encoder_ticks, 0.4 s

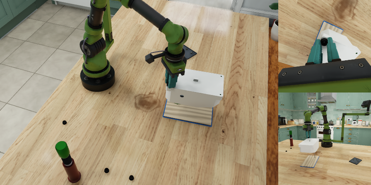R joints 18 13 3 97 -24 82 -78, 383 -105 212, 0 0 -100, -64 77 0, 17. Camera 497 -789 904, -22 63 -74, 94 34 0
2254,2196,2083,3155,1771,2986,1156,17

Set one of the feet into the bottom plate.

2253,2197,2084,3162,1775,2976,1161,29
